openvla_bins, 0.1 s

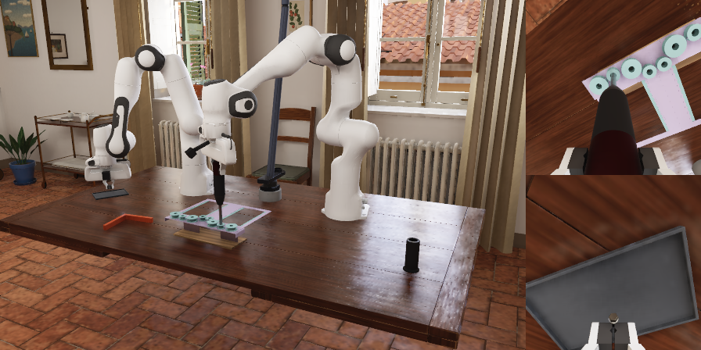R -705 52 2196, 3 96 28, 99 -7 11, 2. L -144 -19 1557, 2 96 26, -50 -22 84, 37. Camera 669, -1 -96 -27

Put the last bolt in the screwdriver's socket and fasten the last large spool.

137 128 114 133 134 125 0 128 128 128 128 128 128 87
